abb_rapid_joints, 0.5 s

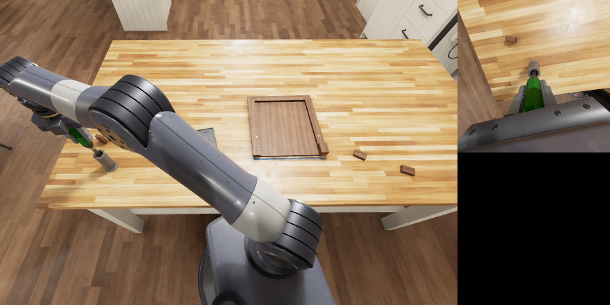R joints -51 62 33 0 86 54, 465 495 947, -1 0 -100, -7 -100 0, 30. Torso joints 471. Base. Camera 7 141 1480, 50 -11 -86, -22 -98 0
MoveAbsJ [-50.6,61.5,32.6,0.0,85.6,54.4], vmax, fine, tool0;
g_MoveTo 29.6;
Set_torso [470.6];
Set_base [0.0,0.0,0.0];

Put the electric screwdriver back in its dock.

MoveAbsJ [-50.6,63.7,37.3,0.0,78.7,54.3], vmax, fine, tool0;
g_MoveTo 0.0;
